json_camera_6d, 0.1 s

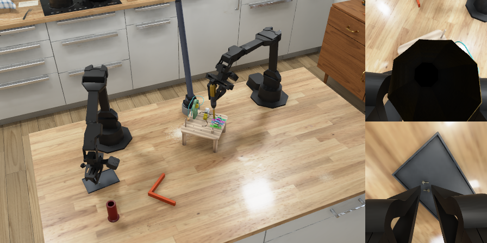R -381 265 1727, 1 78 63, 12 -62 77, 17. L 144 -109 1848, -31 89 34, -66 -45 60, 28. Camera 1310, -1 -78 -63
{"right": {"position": [-0.381, 0.265, 1.727], "rotation": [-0.993, -0.062, 0.098, 0.115, -0.625, 0.772], "gripper": 0.017}, "left": {"position": [0.144, -0.109, 1.848], "rotation": [-0.684, 0.039, -0.729, -0.662, -0.455, 0.596], "gripper": 0.028}}

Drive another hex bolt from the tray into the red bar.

{"right": {"position": [-0.380, 0.265, 1.727], "rotation": [-0.988, -0.085, 0.127, 0.152, -0.618, 0.771], "gripper": 0.017}, "left": {"position": [0.144, -0.109, 1.848], "rotation": [-0.684, 0.041, -0.728, -0.662, -0.455, 0.596], "gripper": 0.023}}
